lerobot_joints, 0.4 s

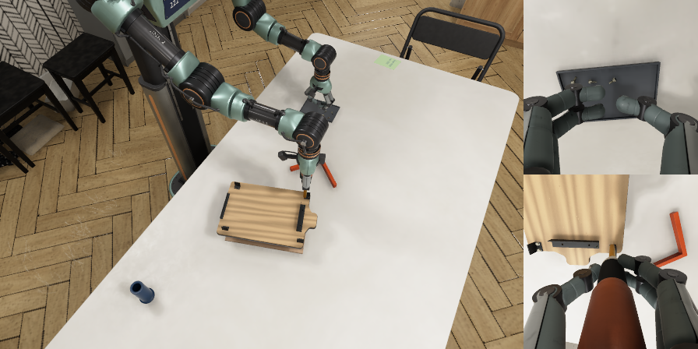R joints 39 -5 52 -2 -91 -112, 611 -187 200, -1 2 -100, -42 91 2, 18, tips 0 -18 145, 12 16 146, -12 18 146. L joints 8 2 71 3 -79 -5, 450 258 50, -1 0 -100, -100 8 1, 11, tips 0 15 129, 12 -14 130, -12 -13 131. Torso joints 900. Base. Camera 828 -720 1088, -32 45 -83, 86 52 -5
{"right_j1.pos": 39.1, "right_j2.pos": -4.8, "right_j3.pos": 52.0, "right_j4.pos": -2.3, "right_j5.pos": -91.3, "right_j6.pos": -111.8, "right_grip.pos": 14, "right_thumb_x.pos": 0.0, "right_thumb_y.pos": -18.3, "right_thumb_z.pos": 145.4, "right_index_x.pos": 11.5, "right_index_y.pos": 16.1, "right_index_z.pos": 146.2, "right_middle_x.pos": -11.5, "right_middle_y.pos": 17.9, "right_middle_z.pos": 145.5, "left_j1.pos": 8.2, "left_j2.pos": 2.5, "left_j3.pos": 70.6, "left_j4.pos": 2.6, "left_j5.pos": -78.9, "left_j6.pos": -5.5, "left_grip.pos": 9, "left_thumb_x.pos": 0.0, "left_thumb_y.pos": 14.6, "left_thumb_z.pos": 129.4, "left_index_x.pos": 11.5, "left_index_y.pos": -13.8, "left_index_z.pos": 130.3, "left_middle_x.pos": -11.5, "left_middle_y.pos": -13.4, "left_middle_z.pos": 130.9, "t1.pos": 899.5, "forward.pos": 0.0, "left.pos": 0.0, "turn_left.pos": 0.0}

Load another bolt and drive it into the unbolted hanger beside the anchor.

{"right_j1.pos": 38.8, "right_j2.pos": -5.3, "right_j3.pos": 52.5, "right_j4.pos": -2.8, "right_j5.pos": -91.6, "right_j6.pos": -111.6, "right_grip.pos": 3, "right_thumb_x.pos": 0.0, "right_thumb_y.pos": 14.1, "right_thumb_z.pos": 127.9, "right_index_x.pos": 11.5, "right_index_y.pos": -8.5, "right_index_z.pos": 134.5, "right_middle_x.pos": -11.5, "right_middle_y.pos": -9.0, "right_middle_z.pos": 132.6, "left_j1.pos": 8.1, "left_j2.pos": 2.5, "left_j3.pos": 70.6, "left_j4.pos": 2.6, "left_j5.pos": -79.0, "left_j6.pos": -5.5, "left_grip.pos": 8, "left_thumb_x.pos": 0.0, "left_thumb_y.pos": 13.8, "left_thumb_z.pos": 129.5, "left_index_x.pos": 11.5, "left_index_y.pos": -13.9, "left_index_z.pos": 130.2, "left_middle_x.pos": -11.5, "left_middle_y.pos": -13.5, "left_middle_z.pos": 130.8, "t1.pos": 899.6, "forward.pos": -0.1, "left.pos": 0.0, "turn_left.pos": 0.0}
